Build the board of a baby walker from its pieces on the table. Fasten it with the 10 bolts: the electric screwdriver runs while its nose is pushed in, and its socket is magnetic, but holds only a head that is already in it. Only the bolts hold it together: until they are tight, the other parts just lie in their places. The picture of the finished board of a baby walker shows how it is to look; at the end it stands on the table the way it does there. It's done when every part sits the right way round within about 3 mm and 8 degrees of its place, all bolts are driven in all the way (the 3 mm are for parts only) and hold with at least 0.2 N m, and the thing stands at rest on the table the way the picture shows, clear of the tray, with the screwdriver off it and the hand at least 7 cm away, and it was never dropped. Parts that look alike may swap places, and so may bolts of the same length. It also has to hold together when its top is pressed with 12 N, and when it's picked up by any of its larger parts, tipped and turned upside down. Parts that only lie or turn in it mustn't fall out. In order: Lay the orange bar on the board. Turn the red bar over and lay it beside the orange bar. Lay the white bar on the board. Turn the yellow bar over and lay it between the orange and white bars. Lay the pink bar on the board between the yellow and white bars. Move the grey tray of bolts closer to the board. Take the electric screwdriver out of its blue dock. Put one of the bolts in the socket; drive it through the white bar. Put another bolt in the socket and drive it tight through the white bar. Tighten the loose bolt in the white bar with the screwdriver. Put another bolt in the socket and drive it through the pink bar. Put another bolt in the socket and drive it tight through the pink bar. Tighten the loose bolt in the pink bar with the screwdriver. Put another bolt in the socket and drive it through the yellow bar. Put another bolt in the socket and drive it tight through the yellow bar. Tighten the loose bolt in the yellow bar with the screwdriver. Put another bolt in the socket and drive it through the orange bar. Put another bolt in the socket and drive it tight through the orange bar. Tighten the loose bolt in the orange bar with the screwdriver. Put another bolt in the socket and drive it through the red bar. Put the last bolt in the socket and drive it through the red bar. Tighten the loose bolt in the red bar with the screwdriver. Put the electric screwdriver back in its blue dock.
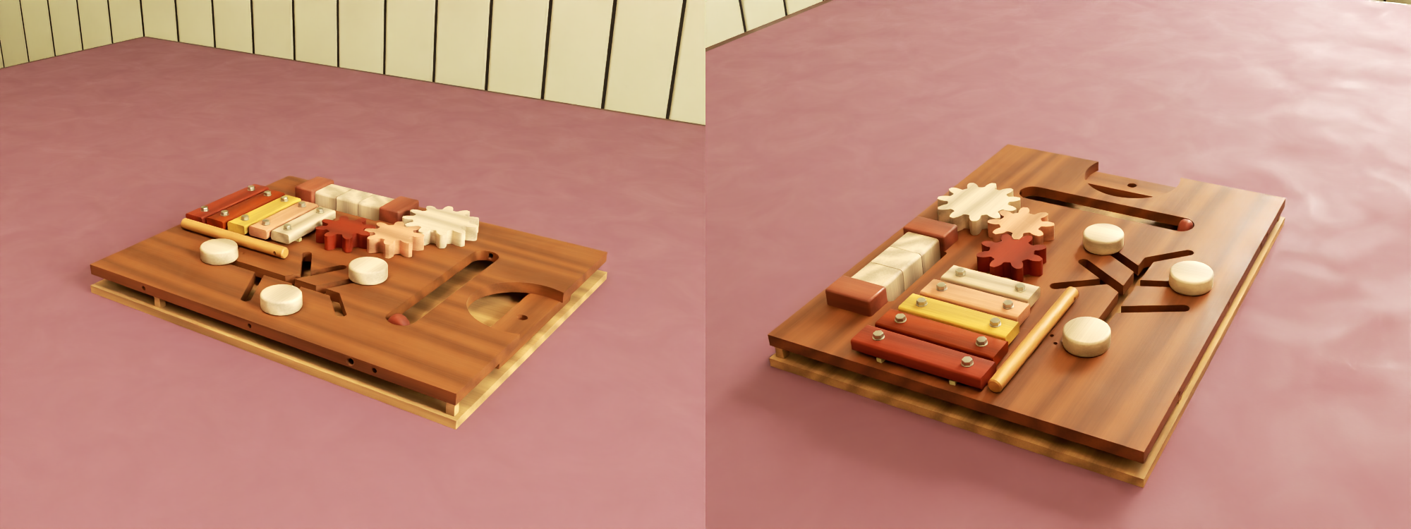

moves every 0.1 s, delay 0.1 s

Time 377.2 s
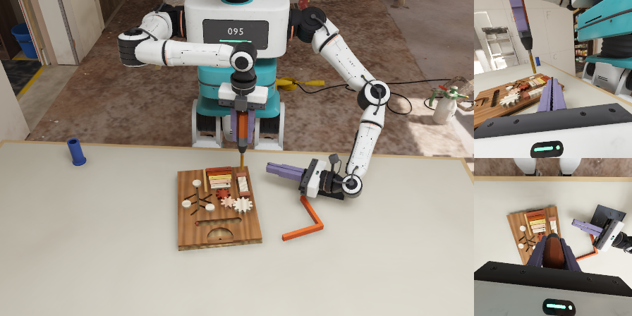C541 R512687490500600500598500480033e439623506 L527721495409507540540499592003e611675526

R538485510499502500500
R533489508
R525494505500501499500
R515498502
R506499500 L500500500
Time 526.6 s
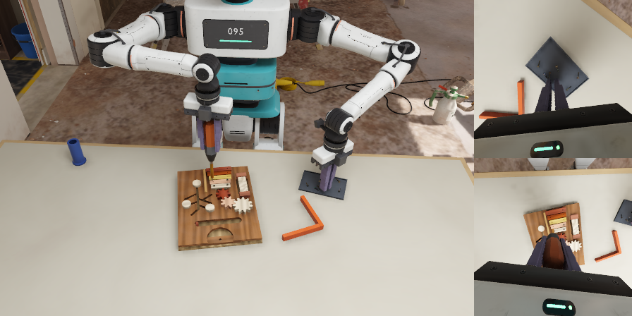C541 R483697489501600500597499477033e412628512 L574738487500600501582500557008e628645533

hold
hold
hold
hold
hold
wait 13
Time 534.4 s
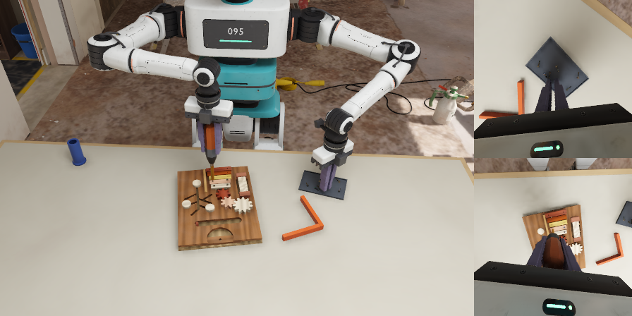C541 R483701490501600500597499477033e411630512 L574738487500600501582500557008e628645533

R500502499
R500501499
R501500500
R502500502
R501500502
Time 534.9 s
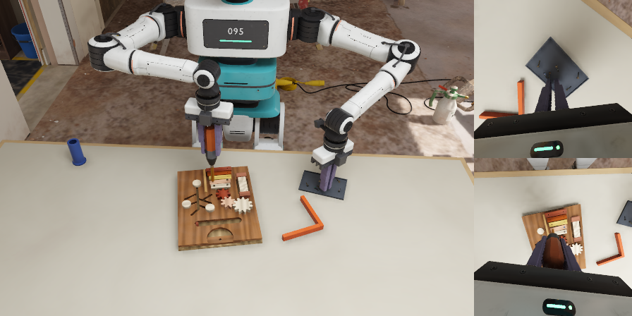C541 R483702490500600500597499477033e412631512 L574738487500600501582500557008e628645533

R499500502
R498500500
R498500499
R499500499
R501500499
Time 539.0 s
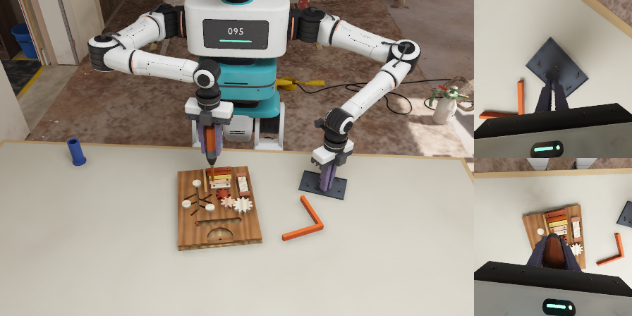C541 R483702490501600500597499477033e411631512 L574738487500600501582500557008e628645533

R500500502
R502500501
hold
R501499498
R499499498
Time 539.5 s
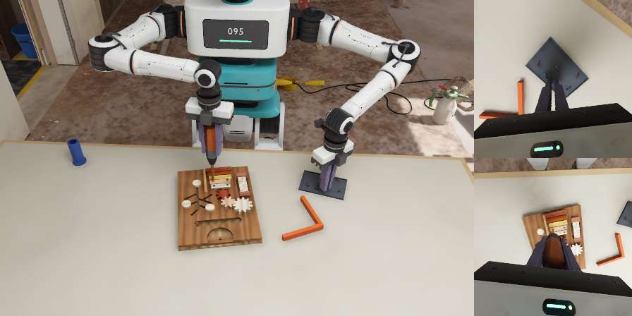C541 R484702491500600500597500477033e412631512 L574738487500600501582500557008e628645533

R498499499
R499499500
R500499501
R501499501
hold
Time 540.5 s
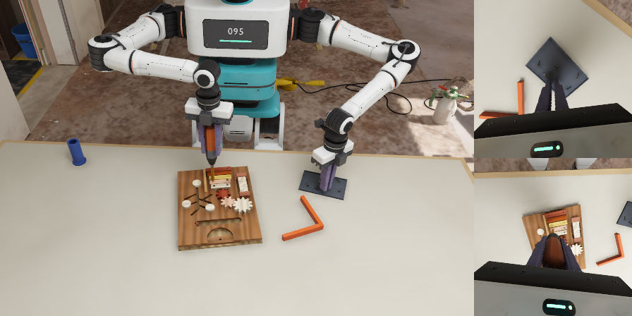C541 R483702491501600500597499477033e411631512 L574738487500600501582500557008e628645533

hold
hold
hold
hold
hold
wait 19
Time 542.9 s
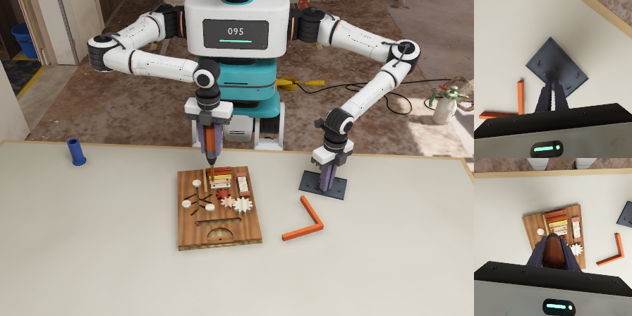C541 R483702491501600500597499477033e411631512 L574738487500600501582500557008e628645533

R500500500 L500498501499499500500
L500495502499498500500
R500502500 L501494506500495500500
R501503500 L503495510500492500500
L503498513500492500500
R500503500 L502502513500492500500
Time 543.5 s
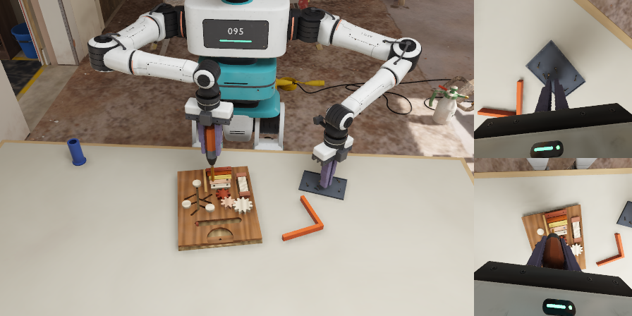C541 R483702491500600500597500477033e412631512 L575735490500600499577501564008e630644537

L501504510501494500500
L501505505501497500500
R500503500 L500504501
L500502500
hold
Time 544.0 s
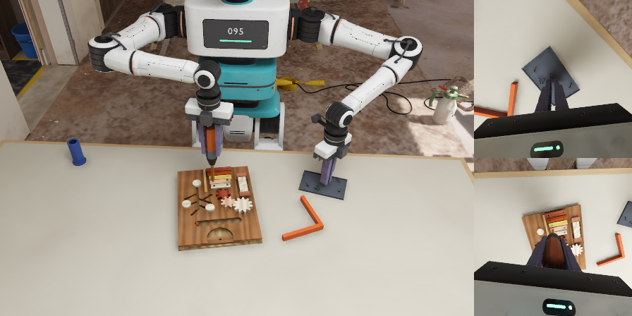C541 R483703491500600500597500477033e412631512 L575737494500600500572500570008e631644538

R499503499
hold
R499504499
hold
hold
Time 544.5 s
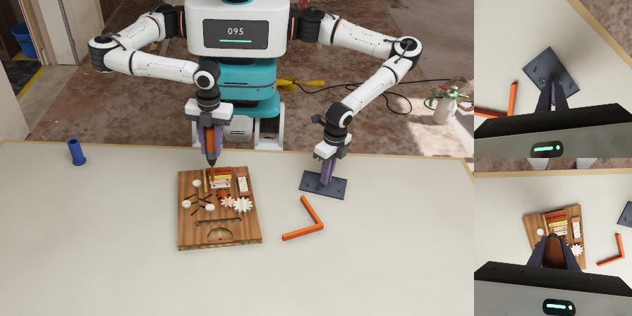C541 R483703491501600500597499477033e411632512 L575737494500600500572500570008e631644538

hold
hold
hold
R499504500
hold
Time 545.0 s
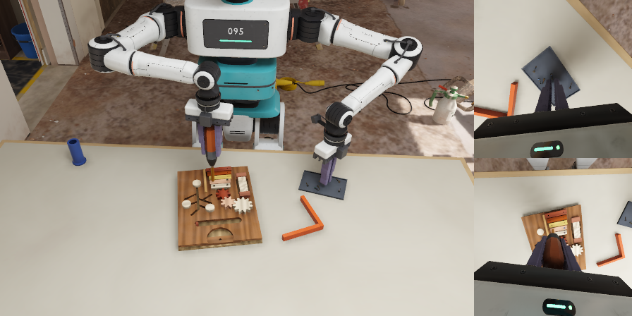C541 R483703491501600500597499477033e411632512 L575737494500600500572500570008e631644538

hold
hold
R500503500
hold
hold
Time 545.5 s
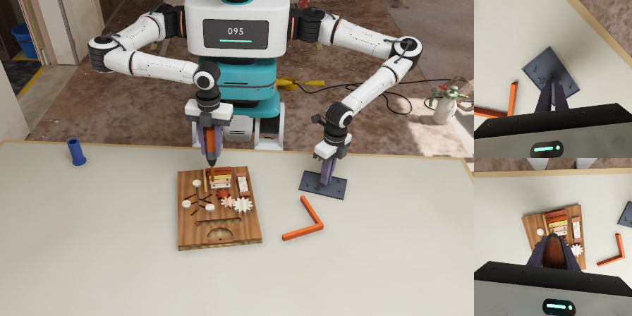C541 R483703491501600500597499477033e411632512 L575737494500600500572500570008e631644538

hold
hold
hold
hold
hold
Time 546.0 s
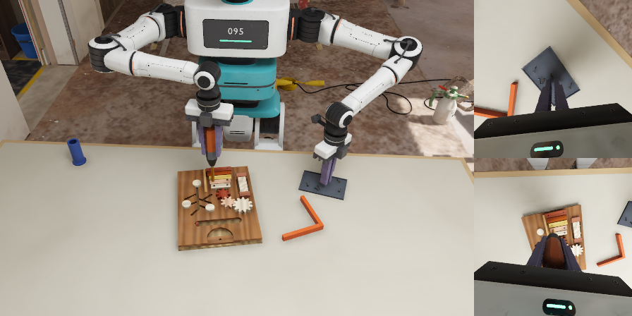C541 R483703491501600500597499477033e411632512 L575737494500600500572500570008e631644538

hold
hold
R499504500
hold
R499504500
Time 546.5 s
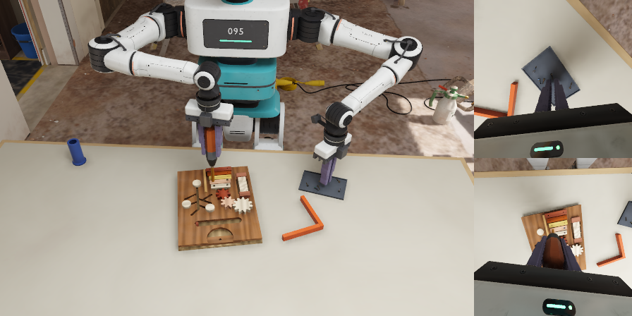C541 R483704491501600500597499477033e411632512 L575737494500600500572500570008e631644538

hold
hold
hold
R500503500
hold
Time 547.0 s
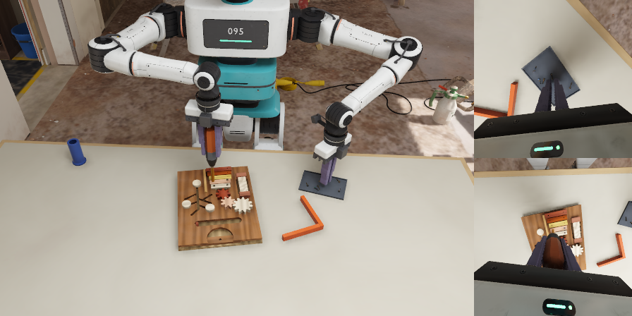C541 R483704491501600500597499477033e411632512 L575737494500600500572500570008e631644538

hold
hold
hold
hold
hold
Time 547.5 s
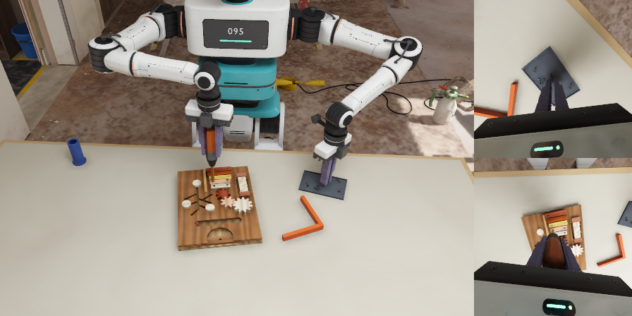C541 R483704491501600500597499477033e411632512 L575737494500600500572500570008e631644538

R500503500
R500504500
hold
hold
hold
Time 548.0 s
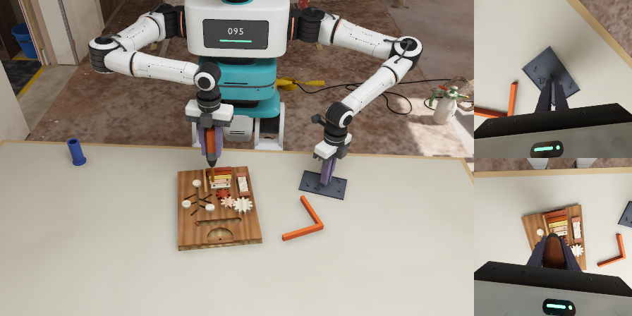C541 R483704491500600500597499477033e412632512 L575737494500600500572500570008e631644538

hold
hold
hold
hold
hold
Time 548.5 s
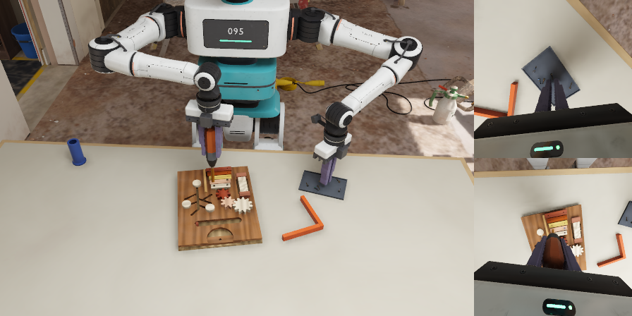C541 R483704491500600500597499477033e412632512 L575737494500600500572500570008e631644538

hold
hold
hold
hold
hold
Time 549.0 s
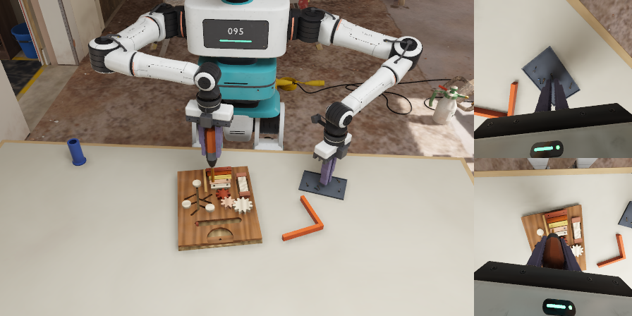C541 R483704491500600499598499478033e412632512 L575737494500600500572500570008e631644538

hold
hold
hold
hold
hold
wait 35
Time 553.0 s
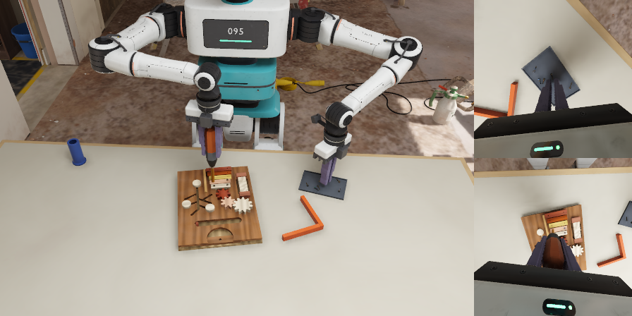C541 R483704491500600500597499477033e412632512 L575737494500600500572500570008e631644538

hold
hold
hold
hold
hold
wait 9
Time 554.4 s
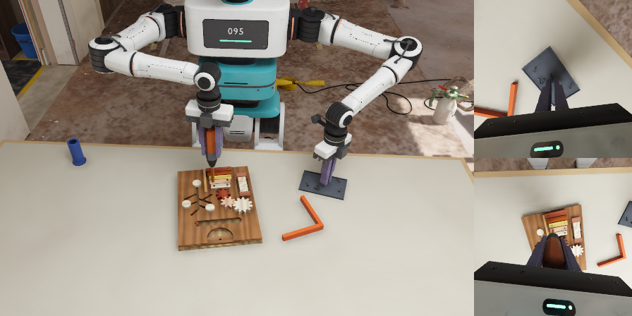C541 R483704491500600500597499477033e412632512 L575737494500600500572500570008e631644538

hold
hold
hold
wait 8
L500501500500499500500
R500501500 L499502501
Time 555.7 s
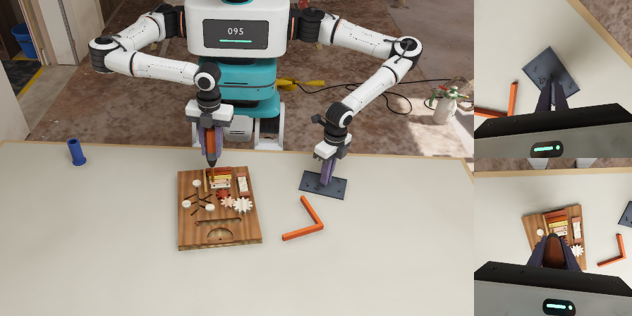C541 R483704491500600500597499477033e412632512 L575737494500600500572500570008e631645538

R499500501 L498504502
R499499500 L498507503
R499498500500499500500 L498508503
R500498499500498501500 L498506501500499500500
R500498500500497501500 L499505500
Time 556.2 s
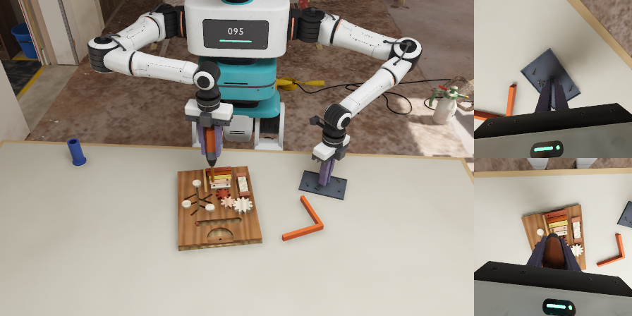C541 R483704491501600500598499478033e411632512 L574740495500600500571500570008e630646538

R499497500500497500500 L500504500
R499495500500498500500 L500503501
R500494500
R501494500
hold
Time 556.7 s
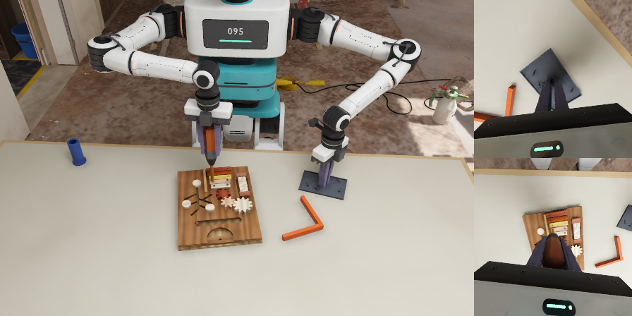C541 R483702491500600500598500482033e411631512 L574741495500600500571500571008e630646538

hold
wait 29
L500501501500500500497
R502497500
R507495501
R516495502500502500500 L500501501500500500508
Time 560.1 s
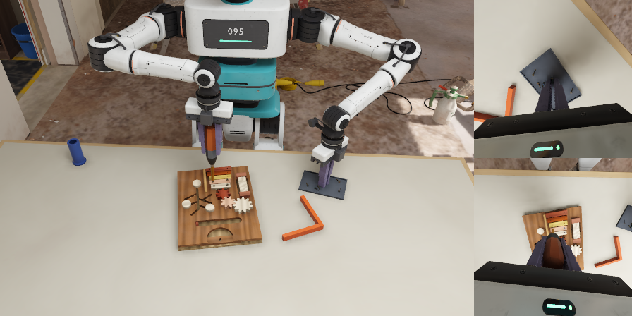C541 R484701491501600500598499482033e413631511 L574741495500600500571500571007e630646538

R523497503500503500500 L500502500500500500497
R524500503500503500500
R520501503 L500502501501500500497
R511502502
R499499500 L500500500500500500500
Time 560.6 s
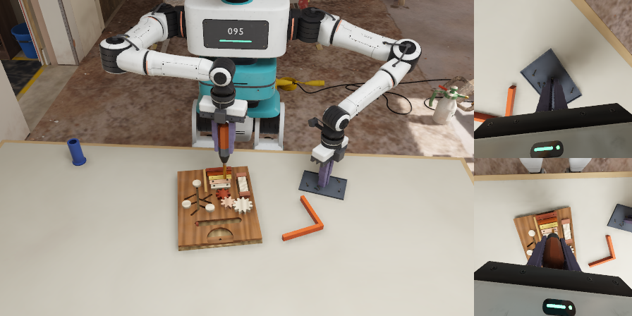C541 R495701492500600500598500478033e422631508 L574741495500600500571500571003e630646537

hold
R498497499
R500498500
hold
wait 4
R502504500
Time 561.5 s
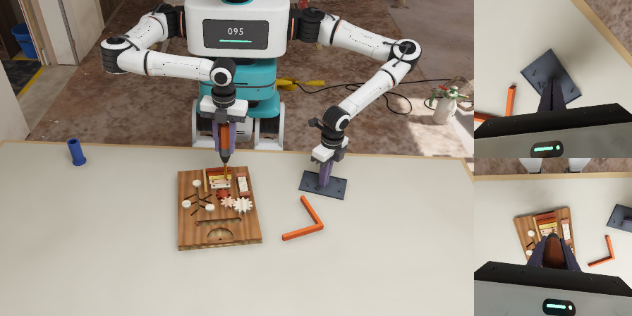C541 R494701492501600500598499478033e421631508 L574741495500600500571500571002e630646537

R504510500500501501500
R504509500
R502506500 L501501499
R500505500
hold
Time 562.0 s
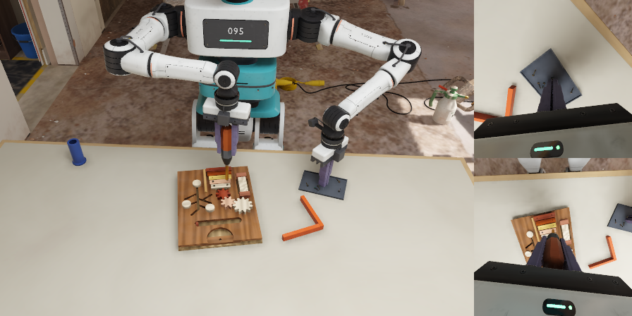C541 R495703492500600501597500477033e422632508 L574741495500600500571500571002e630646537

R498505499
hold
R498504501
R498504501 L500501500499500500500
hold
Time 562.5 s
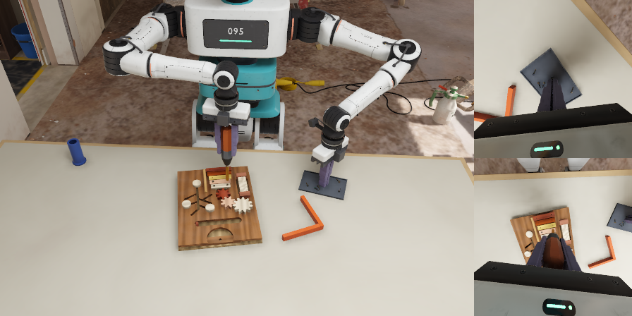C541 R495704492501600500597499477033e422632508 L574741495500600500571500571002e630646538

R499504500
hold
R498504500
hold
hold
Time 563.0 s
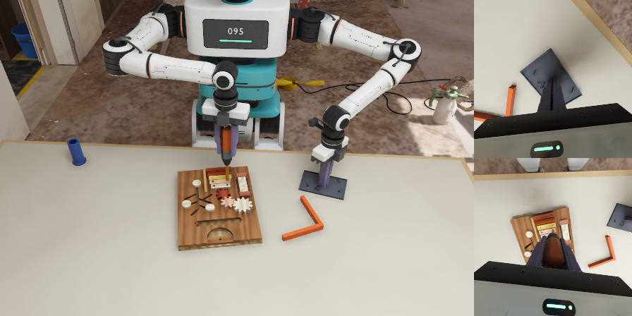C541 R495704492501600500597499477033e422632508 L574741495500600499571501571002e630646538

hold
R499504500
hold
R499504500
hold
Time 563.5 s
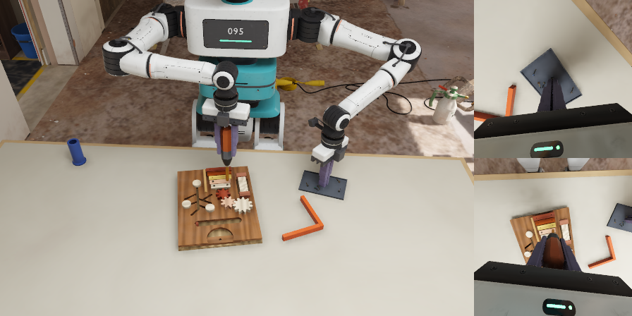C541 R495704492500600500597500477033e422632508 L574741495500600499571501571002e630646538

hold
hold
hold
hold
hold
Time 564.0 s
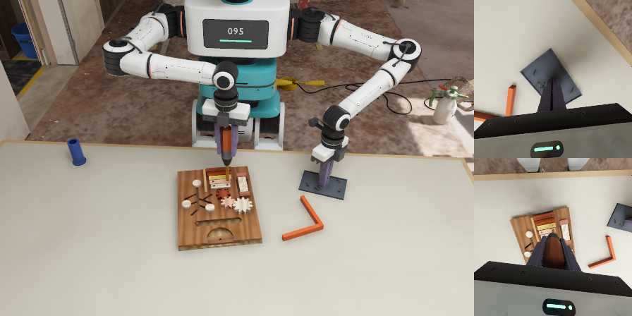C541 R495704492500600500597500477033e422632508 L574741495500600499571501571002e630646538

hold
hold
hold
hold
hold
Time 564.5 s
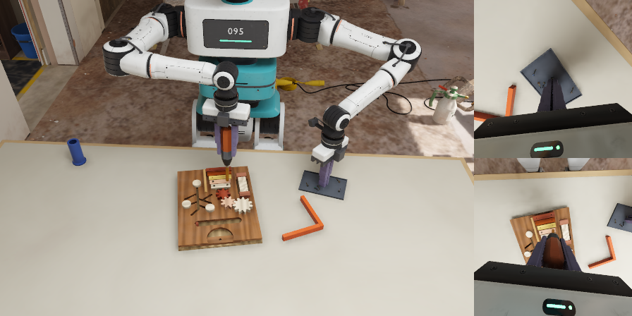C541 R495704492500600500597500477033e422632508 L574741495500600499571501571002e630646538

hold
hold
hold
hold
hold
hold
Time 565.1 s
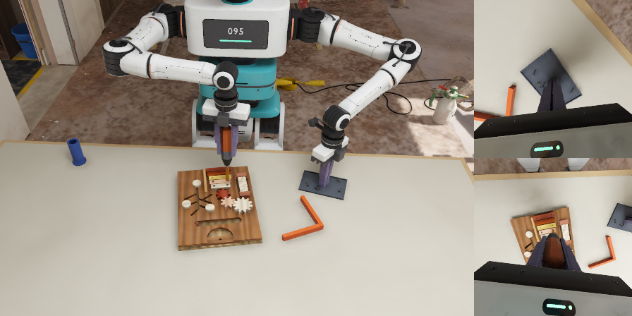C541 R495704492500600500597500477033e422632508 L574741495500600499571501571002e630646538

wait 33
R499502501
R499500501
R499499501500499500500
R499499501500498500500
R499500500500497501500
R499498500501497501500
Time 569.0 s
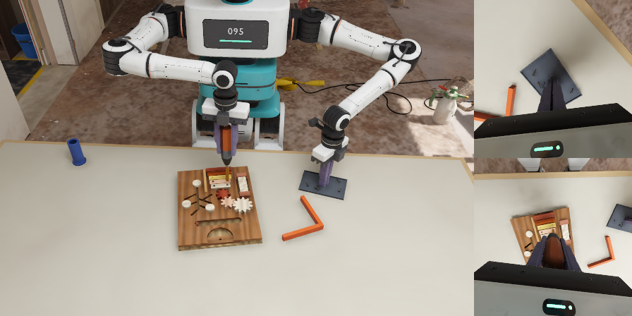C541 R495704492501600499598499479033e422632508 L574741495500600499571501571002e630646538

R499497500
R499495501500499501500
R499493501
hold
hold
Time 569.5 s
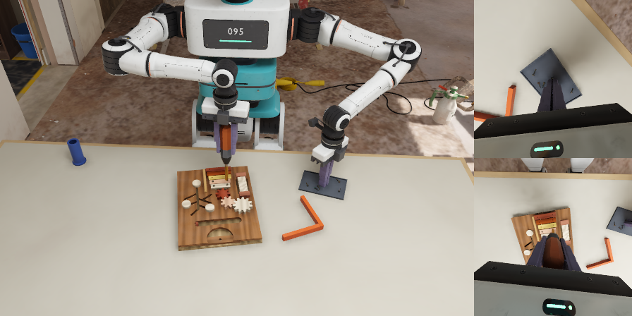C541 R495702492500600500598500482033e422631508 L574741495500600499571501571002e630646538

hold
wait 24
R501497500 L500499500
R501496500 L500496500
R502492500 L497492500502500502500
R504487500 L493488500504499505500
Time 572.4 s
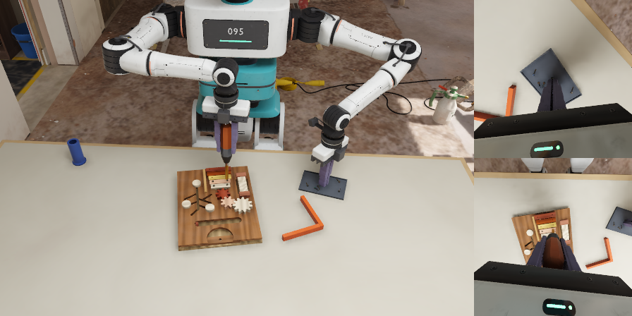C541 R495701492500600500598500482033e422631508 L574740495499600500571501571002e631646538

R511481501 L488486501508497508500
R518476502500501500500 L482485502513495513500
R526474501500501500500 L476485502515494517500
R533475502500501500500 L473485503517494519500
R538479503500502500500 L471486502517493521500
